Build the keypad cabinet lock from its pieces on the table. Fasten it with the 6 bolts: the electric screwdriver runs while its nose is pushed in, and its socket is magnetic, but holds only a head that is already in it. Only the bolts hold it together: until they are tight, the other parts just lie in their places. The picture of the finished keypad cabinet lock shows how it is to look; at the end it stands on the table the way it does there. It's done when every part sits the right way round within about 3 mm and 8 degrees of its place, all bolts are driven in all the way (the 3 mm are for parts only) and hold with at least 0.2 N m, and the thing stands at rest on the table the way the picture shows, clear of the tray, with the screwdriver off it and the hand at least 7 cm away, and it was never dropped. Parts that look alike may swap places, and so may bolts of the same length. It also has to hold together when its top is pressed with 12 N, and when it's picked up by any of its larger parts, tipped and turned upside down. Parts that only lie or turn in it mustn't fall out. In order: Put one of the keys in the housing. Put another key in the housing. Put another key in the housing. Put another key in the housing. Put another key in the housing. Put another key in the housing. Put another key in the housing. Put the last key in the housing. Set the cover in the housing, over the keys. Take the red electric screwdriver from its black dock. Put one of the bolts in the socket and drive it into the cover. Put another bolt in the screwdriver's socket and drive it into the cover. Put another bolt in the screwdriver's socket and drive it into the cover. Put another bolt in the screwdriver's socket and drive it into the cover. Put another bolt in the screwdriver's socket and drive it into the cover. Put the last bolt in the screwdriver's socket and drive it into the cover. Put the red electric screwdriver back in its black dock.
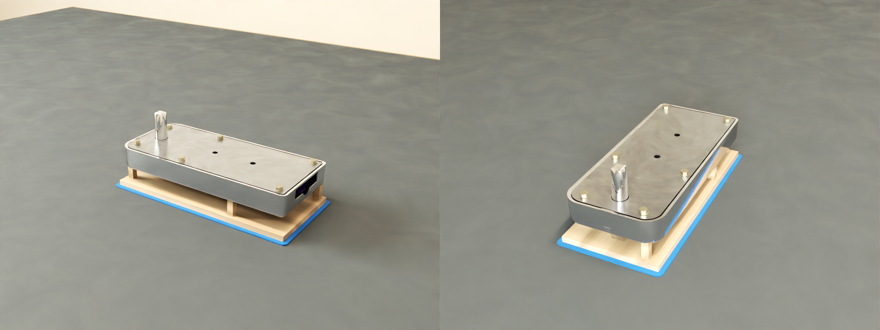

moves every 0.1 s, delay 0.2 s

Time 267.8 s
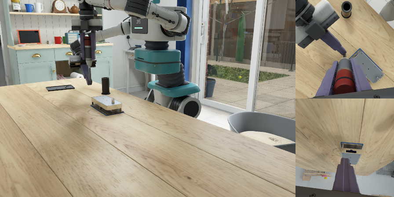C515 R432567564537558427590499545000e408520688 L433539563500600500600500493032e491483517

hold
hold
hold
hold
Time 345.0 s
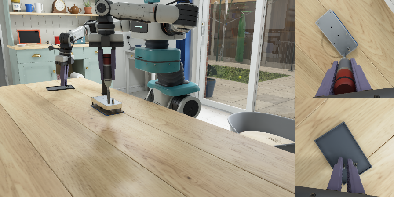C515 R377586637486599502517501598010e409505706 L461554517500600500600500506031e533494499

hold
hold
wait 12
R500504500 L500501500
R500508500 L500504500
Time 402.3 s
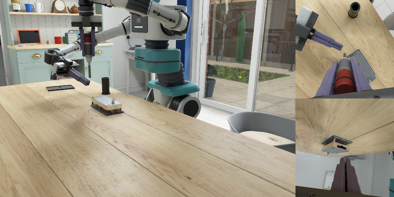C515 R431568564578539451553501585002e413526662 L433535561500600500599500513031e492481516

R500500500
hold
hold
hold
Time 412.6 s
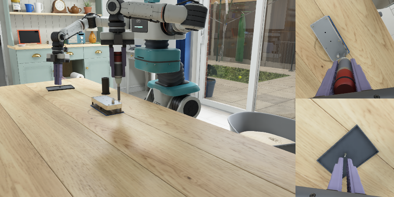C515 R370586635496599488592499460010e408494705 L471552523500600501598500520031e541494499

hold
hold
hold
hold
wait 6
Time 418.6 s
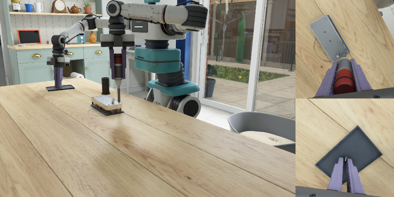C515 R370589635495599488592500460010e408496705 L471554523500600501598500520031e541495499

hold
hold
hold
hold
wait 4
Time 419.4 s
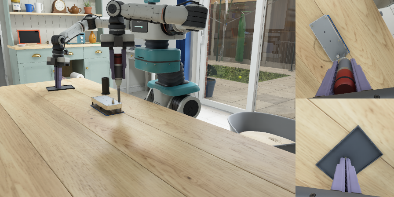C515 R370589635495599488592500460002e408496705 L471554523500600501598500520031e541495499

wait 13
R502496499500501498500 L500501500
R504487498501504496500 L500503500
R505479496502507493500 L500505500
R508478493503510490500 L500506500
R510480489503511489500 L500506500
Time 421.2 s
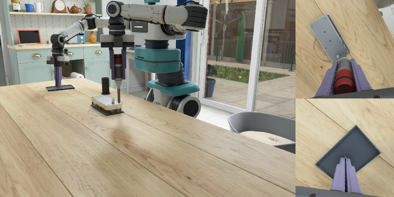C515 R371585635499599489590496456002e408494703 L471554523500600501598500520031e541495499

R513482485503510489500
R515486484504510489500
R516490482504511490500
R516492481503511489500 L500504500
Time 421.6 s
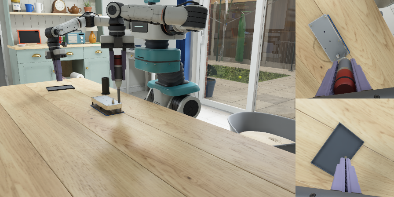C515 R376576630514599493580485442002e406492695 L471555523500600501598500520031e541495499

R516492481503511489500
R517493480503511489500
R517495480503510490500 L500504500
R517496480503510490500
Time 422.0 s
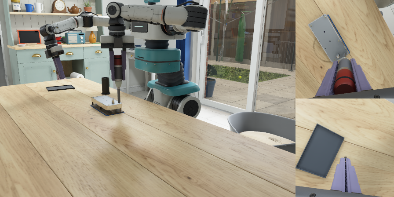C515 R384572621529596495566476428002e405493685 L471555523500600500598500520031e541495499

R517497479503511489500
R516497479503511489500 L500504500
R517497479503511489500
R517497479503511489500
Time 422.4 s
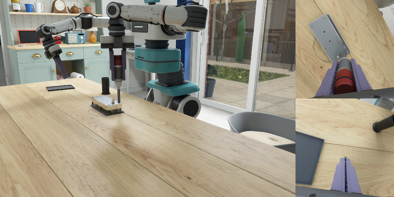C515 R391570612544590493548470418002e406496676 L471555523500600501598500520031e541495499

R517498479503511489500 L500504500
R517498479503511490500
R517498479503510490500
R517499478503510489500 L500504500
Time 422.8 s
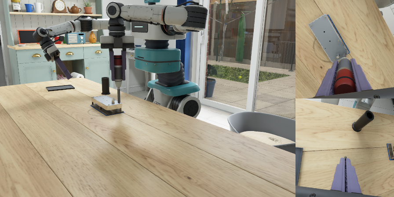C515 R399569603557582489528468410002e407501668 L471555523500600501598500520031e541495499

R517499478503511489500
R517499478503511489500
R517499478503511489500
R517500479503511489500 L500504500
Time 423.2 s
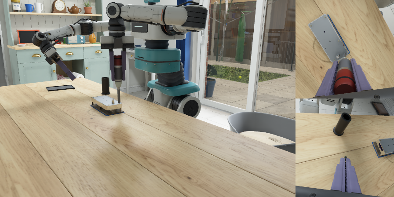C515 R407568593567572483508470405002e409505661 L471555523500600501598500520031e541495499

R516499478503511490500
R516499478503511490500
R517500478503511489500
R517500479503511489500e502507498
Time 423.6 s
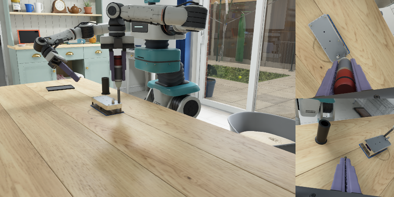C515 R415567584575562474487475404002e410510658 L471556523500600501598500520031e541495499

R516500479503511489500
R516499479503511489500
R517499479503511489500 L500504500
R517499480503511489500
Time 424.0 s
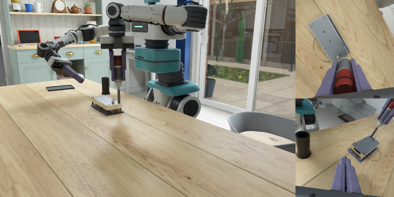C515 R422567575579550465468484407002e412514657 L471556523500600501598500520031e541495499

R516499480503511489500
R515500483502510491500
R513500486502508493500
R509499491501505495500
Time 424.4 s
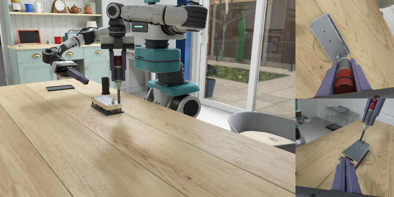C515 R430567566580539454451496413002e412518660 L471556523500600501598500521031e541495499

hold
hold
R499501500501500500500
hold
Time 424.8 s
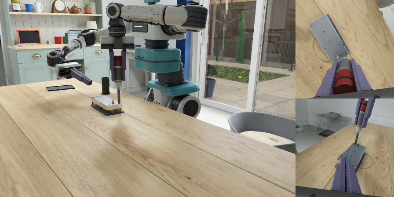C515 R433566563579535449446500416002e412519661 L471556523500600501598500521031e541495499

R500500500500500500500
hold
hold
hold
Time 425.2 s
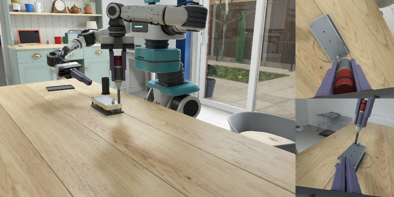C515 R433566563579535449446500416002e412519661 L471556523500600501598500521031e541495499

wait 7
L500501500
L500493500
L498484502
R500500500 L493472508
L485465515
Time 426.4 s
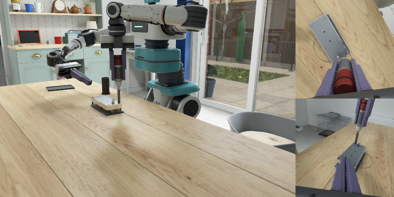C515 R433567563579535449446500416002e412519661 L471554523500600501598500520031e541494499

L479467522e468483503
L474471527
L471475530
L469479532
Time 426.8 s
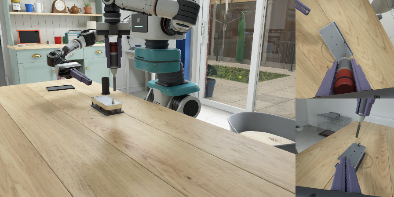C515 R433567563579535449446500416002e411520661 L463540531500600501598500520031e527488500

L469483533
L469486534e461485517
L468490534
L468495533
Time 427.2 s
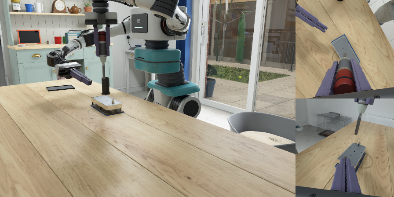C515 R433567563579535449446500416002e411520661 L449531545501600501598499520031e508481507

L472501530
L478507523
L487511514
L493511506
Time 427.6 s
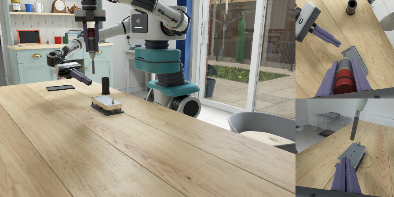C515 R433567563579535449446500416002e411520661 L436530559501600500598499520031e494479515

L498506501
L500501500
hold
hold
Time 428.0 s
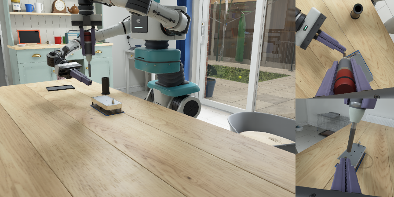C515 R433567563579535449446500416002e411520661 L433534561500600501598500520031e492481516

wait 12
L500502502
L500504504
L500505505
L499504504
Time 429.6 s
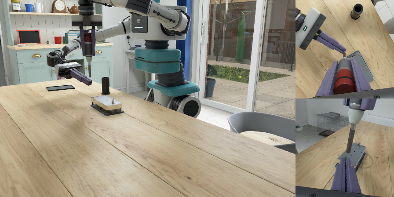C515 R433567563579535449446500416002e411520661 L433535562500600501598500520031e492481516

L499504502
L500503501
L501503500
L500502500
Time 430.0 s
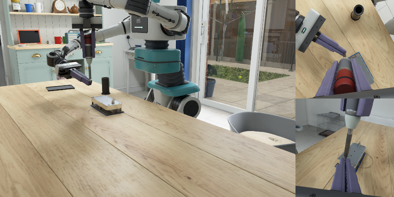C515 R433567563579535449446500416002e411520661 L433537563500600501598500520031e491482516

R500499500 L500501500
hold
hold
hold
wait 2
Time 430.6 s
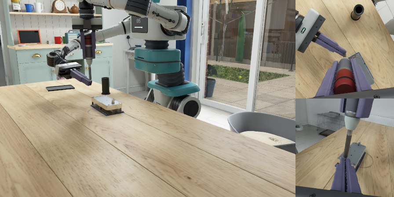C515 R433567563579535449446500416002e411520661 L433538563500600501598500520031e491482516

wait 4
L500501500500498500500
L500501500500481500500
L500500500500461500500e501493501
L501500500499452500500
L502501501499451500500
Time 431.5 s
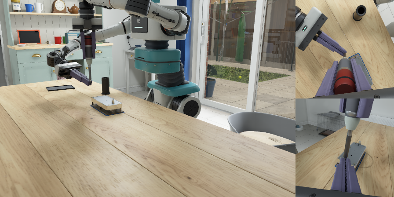C515 R433567563579536449446500416002e411520661 L433538563500600501592500540031e491481516

L501501501500450500500
L500500501501450500500e501492502
L499500500501450499500
L499500500500455499500
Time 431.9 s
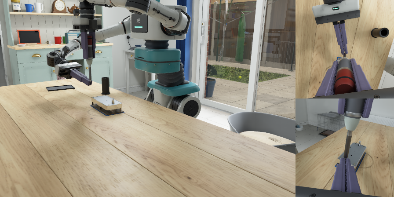C515 R433567563579535450446500416001e412520661 L433538563500600500538500592031e492478517

L500500499500489500500
L501500499500528500500
L502500499500546500500
L502500500500550500500
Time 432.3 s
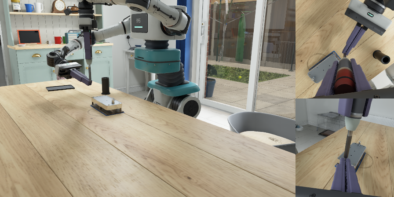C515 R433567563579535449446500416002e412520661 L433538563500600500505500600031e492478517

L501500500500550500500e499504500
L500500500500550499500
L499499501500550499500
L500499501500546500500
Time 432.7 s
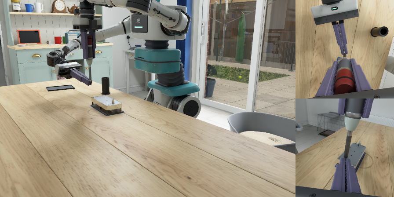C515 R433566563579535449446500416001e411520661 L433538563499600500572500569031e492480516

L500499500500522500500
L500500500500495499500
L500500500500494499500
L501499500500505500500
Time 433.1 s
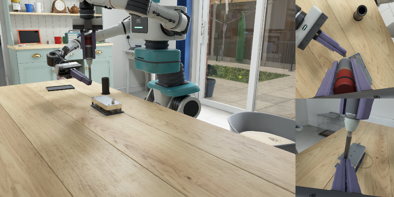C515 R433566563579535449446500416001e411520661 L433538563500600500596500529031e491482516

L501499500500506500500
hold
L500499500500501499500
hold
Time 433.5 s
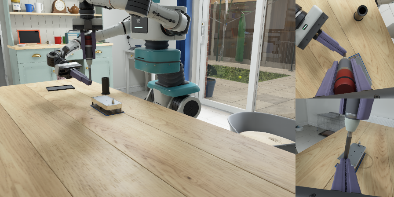C515 R433567563579535449446500416001e411520661 L433538563500600500596500528031e491482516

hold
hold
hold
hold
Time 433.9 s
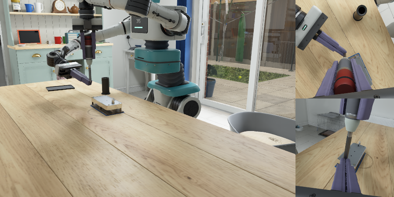C515 R433567563579535449446500416001e411520661 L433538563500600501596500527031e491482516

hold
hold
hold
L500499500500499500500
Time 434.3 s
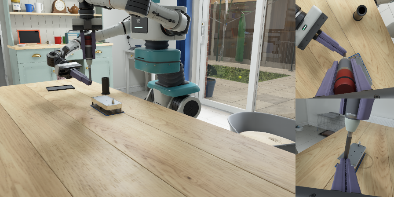C515 R433567563579535449446500416001e411520661 L433538563500600500596500527031e491482516

L500500500500487500500
L501501500500471500500
L501500500499459500500e501492501
L501500500499453499500
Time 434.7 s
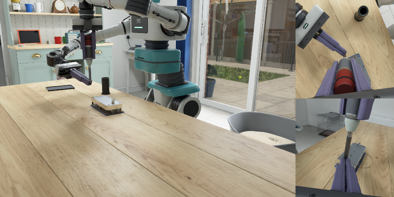C515 R433567563579535449446500416001e411520661 L433539563500600501591500541031e491482516

L500500500500451499500
L500500500500450500500
L501500500499450500500e502491502
L501500501499451500500
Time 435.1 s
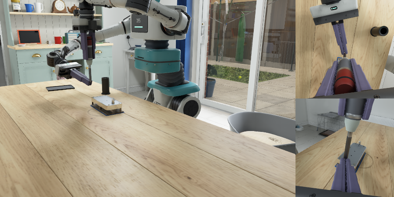C515 R433567563579535449446500416001e412520661 L433539563500600500542500591031e492479517

L500500501500481499500
L500500500500522500500
L500500500500544500500
L501500500501549499500
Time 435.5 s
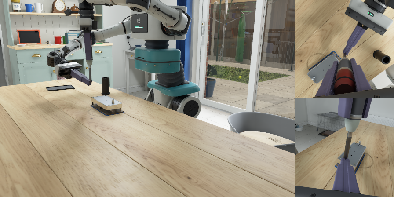C515 R433567563579535449446500416000e411520661 L433539563501600499501501600031e492477517

L500500500501550499500
L500500500500550500500e500504499
L500500500500550500500
L500500500501549500500
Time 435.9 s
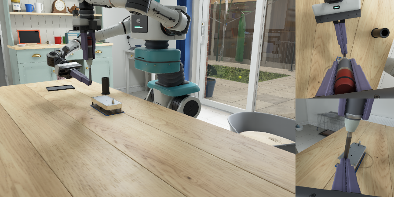C515 R433567563579535449446500416000e411520661 L433539563500600500569500572031e491480516

hold
L500500500500498500500
L499500501500493500500
L499500501500503500500
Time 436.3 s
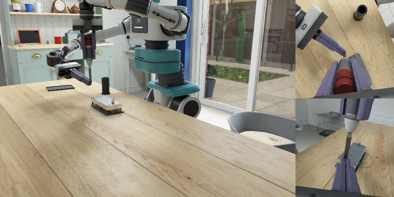C515 R433567563579535450446500416001e411520661 L433539563500600500596500529031e491482516

L500500500501507500500
hold
hold
hold
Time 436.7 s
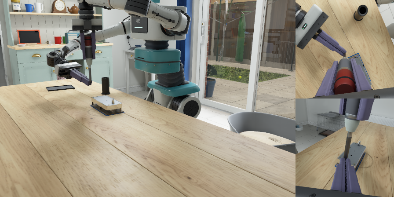C515 R433567563579535449446500416002e411520661 L433539563501600500596499527031e491482516

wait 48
R500500500500500500515
R500500500500500500508
hold
hold
hold
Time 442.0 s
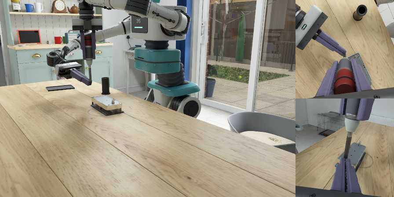C515 R433567563579535449446500416010e411520661 L433539563501600500596499527031e491482516

R500500500
L501499500
R496498503 L507497494
R490496507 L515495486
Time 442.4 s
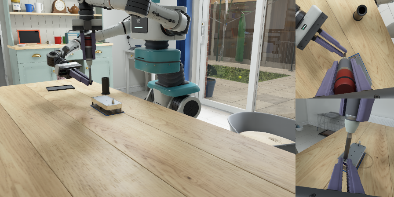C515 R433567563579535450446500416009e411520661 L433539563500600501596499527031e491482516

R487492510 L521494475
R486489513500500500531 L522495465
R486485516e494488512 L522498460500500500500e535502481
R487481517 L520502458
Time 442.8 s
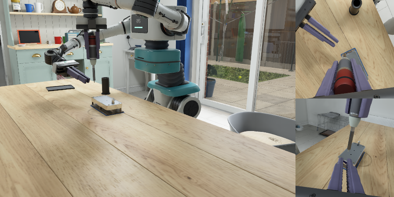C515 R427563567579535449446500416009e410518664 L441537552500600501596500527031e502483509

R489479516 L518508458
R493480515 L515515461
R495483513 L511521469
R497486511 L507524478
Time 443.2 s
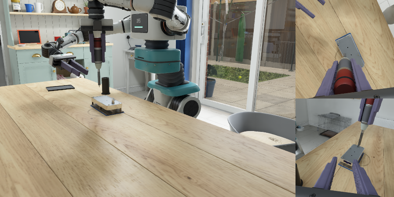C515 R423555574578536449446500416040e407512671 L450541534500600501596500527031e517487502

R498489508 L504522488
R499491506 L502517496
R499495503 L500509500
hold
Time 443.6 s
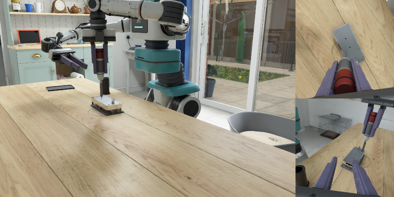C515 R421550578578536449446500416040e406509675 L452551528500600501596500527031e521492501

L500499500
hold
hold
hold
hold
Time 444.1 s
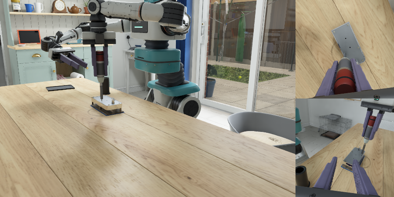C515 R421549578579535449446500416040e406509675 L452552528500600501596500527031e521492501

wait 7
L500500500
L500501499
L501502499
L501502499
L500502500
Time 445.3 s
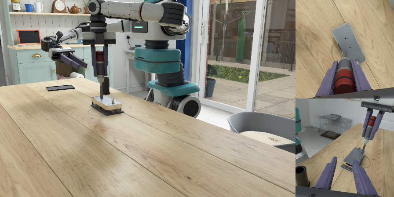C515 R421549578579535449446500416040e406509675 L452552528500600501596500527031e522492501

L500502500
hold
L500500500
hold
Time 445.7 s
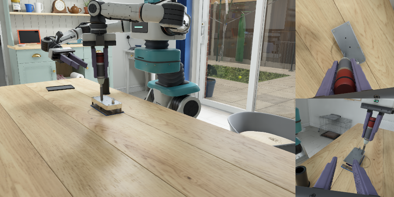C515 R421549578579535449446500416040e406509675 L452553527500600501596500527031e522493501

hold
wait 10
L500502500
L500504500
L500505500
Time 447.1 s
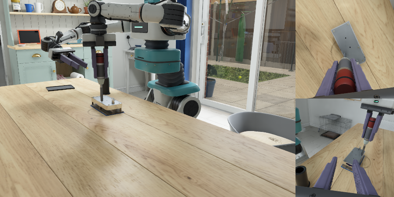C515 R421549578579535449446500416040e406509675 L452554527500600501596500527031e522493501

L500506500
L500506500
hold
hold
